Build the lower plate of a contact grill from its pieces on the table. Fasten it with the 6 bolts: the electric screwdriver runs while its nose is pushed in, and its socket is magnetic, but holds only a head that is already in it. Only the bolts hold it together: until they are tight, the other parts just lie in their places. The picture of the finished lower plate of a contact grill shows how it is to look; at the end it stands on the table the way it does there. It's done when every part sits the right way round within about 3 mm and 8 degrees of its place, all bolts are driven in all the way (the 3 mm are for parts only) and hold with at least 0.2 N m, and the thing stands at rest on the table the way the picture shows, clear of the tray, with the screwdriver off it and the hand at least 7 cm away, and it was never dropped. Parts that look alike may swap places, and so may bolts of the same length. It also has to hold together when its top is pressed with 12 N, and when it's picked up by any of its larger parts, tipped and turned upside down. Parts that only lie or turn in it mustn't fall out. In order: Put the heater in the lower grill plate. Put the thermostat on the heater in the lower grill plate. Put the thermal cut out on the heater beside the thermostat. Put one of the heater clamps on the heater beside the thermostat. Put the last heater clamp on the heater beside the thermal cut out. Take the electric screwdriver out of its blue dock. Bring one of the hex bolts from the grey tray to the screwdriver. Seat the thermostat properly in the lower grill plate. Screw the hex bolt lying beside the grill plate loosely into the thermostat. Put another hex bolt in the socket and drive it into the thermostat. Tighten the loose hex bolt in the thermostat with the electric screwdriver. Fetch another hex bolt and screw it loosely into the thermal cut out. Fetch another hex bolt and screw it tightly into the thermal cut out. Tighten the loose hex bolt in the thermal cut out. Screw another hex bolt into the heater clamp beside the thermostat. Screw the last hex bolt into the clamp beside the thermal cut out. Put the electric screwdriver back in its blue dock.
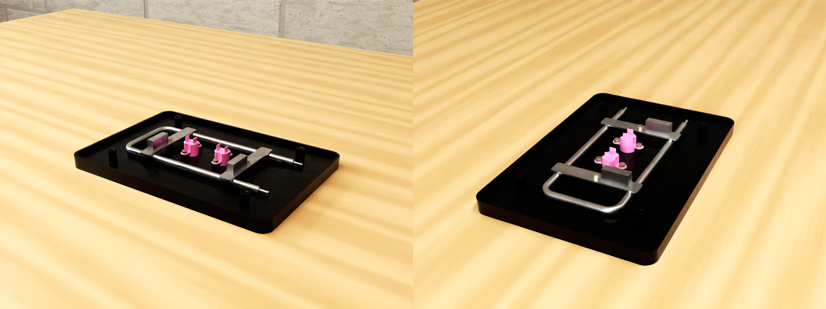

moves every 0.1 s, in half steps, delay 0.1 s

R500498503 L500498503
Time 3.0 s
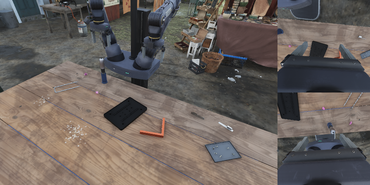C539 R442594489500600501413500549110e423536565 L524608466500600500587500451110e557539536

hold
hold
R500500503
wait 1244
R498500501500500500484
R493504501500494500500
R484510500500486500500
R472524500500474500500
R457536499500464500500
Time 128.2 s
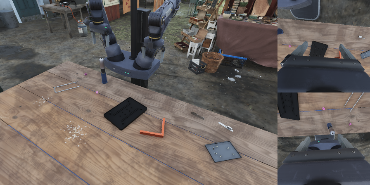C539 R441595489500600501411500545094e422537565 L524608466500600500587500451110e557539536

R438550497500450500500
R425560498499438498500
R418566498499428498500
R415568498498424501500
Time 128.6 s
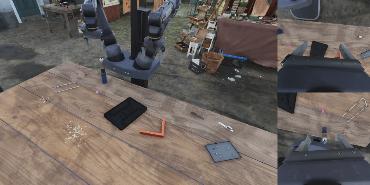C539 R429605488500600501401500512094e417538565 L524608466500600500587500451110e557539536

R415572495498424501500
R418572493498424501500
R420570492500424500500
R417572491500424500500
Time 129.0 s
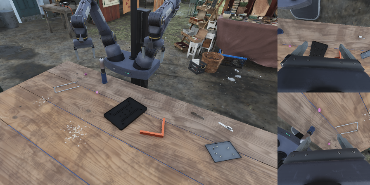C539 R411620486500600500409500459094e410540562 L524608466500600500587500451110e557539536

R415570493498424501500
R414570497498424501500
R414566497498424501500
R412568495498424501500
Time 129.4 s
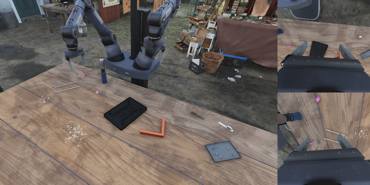C539 R394636485500600501443501418094e401546556 L524608466500600500587500451110e557539536

R414568494498424501500
R417570494500424500500
R418568493500426500500
R422568495498428501500
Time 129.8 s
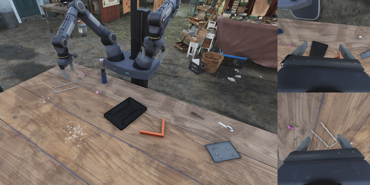C539 R376650483500600501496501400094e390555551 L524608466500600500587500451110e557539537

R432564497498436501500
R446558498498450501500
R463554497498466501500
R480548498498480501500
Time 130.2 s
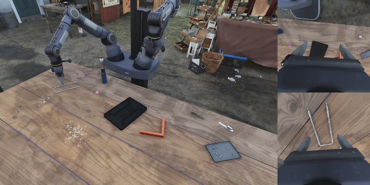C539 R361666482500600500543500410094e379568547 L523608466500600500587500451110e557540537

R492540499500490500500
R499530498
R502516499
hold
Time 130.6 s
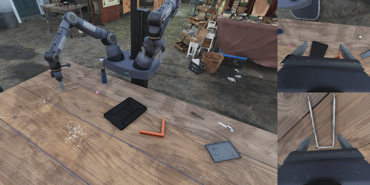C539 R359673481500600500549500413094e377572545 L523608466500600500587500451110e557540537

hold
hold
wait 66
R500502500
R501506502
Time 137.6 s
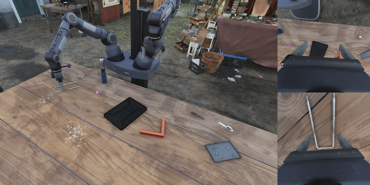C539 R359674481500600500548500413094e377572544 L523608466500600500587500451110e557539537

R501512502
R503518500
R503520500
R501516502
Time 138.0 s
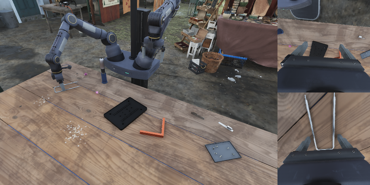C539 R359677481500600500548500412094e377574543 L523608466500600500587500451110e557539537

R500508503
hold
R501498502498500501460
R501498502498500501460
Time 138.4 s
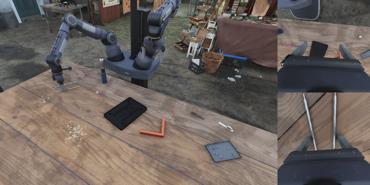C539 R359679481500600500548500412094e376575543 L523608466500600500587500451110e557539537

R501498502500500500460
hold
R500498500500500500460
R500498500500500500490
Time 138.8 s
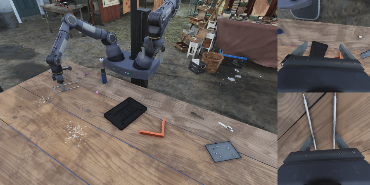C539 R359679481500600500548500412078e376575543 L523608466500600500587500451110e557539537

R501498502500500500490
R501498502500500500490
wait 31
R500496503
R500488503
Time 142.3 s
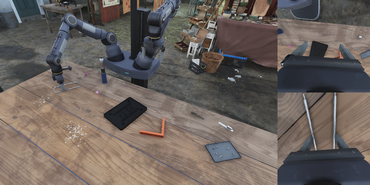C539 R359679481500600500548500412078e377575543 L523608466500600500587500451110e557540537

R500472503
R498452501
R498436501
R497432500
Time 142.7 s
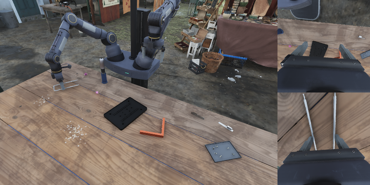C539 R359674481500600500548500412078e377572545 L523608466500600500587500451110e557539537

R502440499
R503458500
R503474500
hold
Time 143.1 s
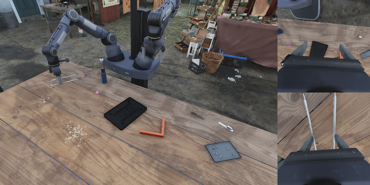C539 R359662481500600500548500412078e379567548 L523608466500600500587500451110e557539537

hold
hold
hold
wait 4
B500504500
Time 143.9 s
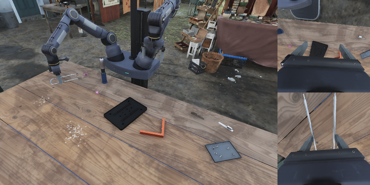C539 R359661481500600500548500412078e380567548 L523608466500600500587500451110e557539537

B500512500
B500523501
B500534501
B500545501
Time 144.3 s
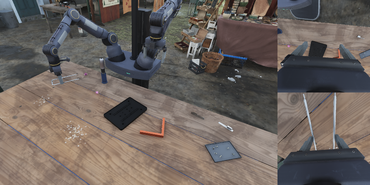C539 R362661479500600500548500412078e384567546 L527608464500600500587500451110e561540534

B500554501
B500559501
R500498503 B500566502
B499569502
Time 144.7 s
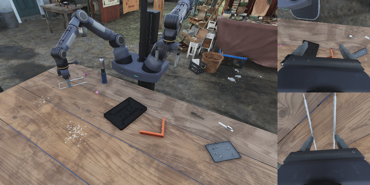C539 R384661466500600500549500413078e408567531 L549608452500600500587500451110e585539521

B499571502
B500570501
B500566502
B500562502
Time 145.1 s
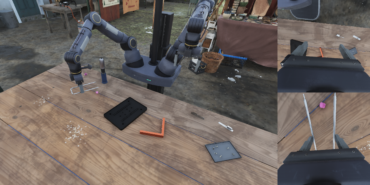C539 R408661453500600500549500413078e428567520 L573608440500600500587500452110e605540511

B500557501
B500547501
B500537501
B500527501
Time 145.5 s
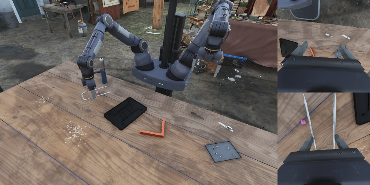C539 R429661441500600500549501413078e449567508 L594608428500600500588500452110e626539499

R497498505499500498500 B500517500
R500498503
hold
hold
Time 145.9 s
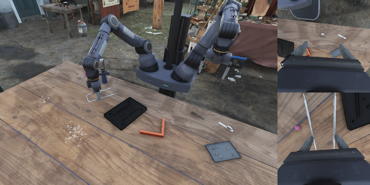C539 R436660437500600500550500413078e455566505 L601608425500600500588500452110e633540496

hold
hold
hold
hold
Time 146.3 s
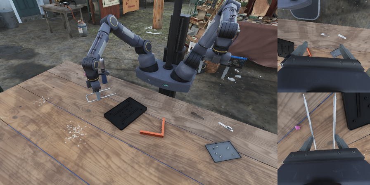C539 R435661437500600500550500413078e455567505 L600608425500600500588500452110e632539496

hold
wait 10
R507498499
R516500494500498500500
R531502484500494500500
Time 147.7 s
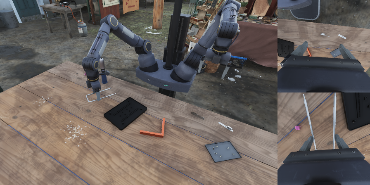C539 R436661437500600500550500413078e455566505 L600608425500600500588500452110e632539496

R549504474500490500500
R567504465500486500500
R580506459500482500500
R589506454500480500500
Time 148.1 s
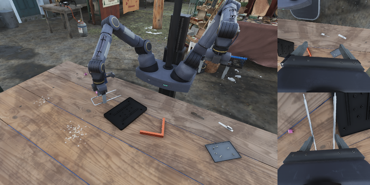C539 R447662431500600500557500418078e458567501 L600608425500600500588500452110e632539496

R592506454500480500500
R592504454500482500500
R589506454500482500500
R581512456498484501500
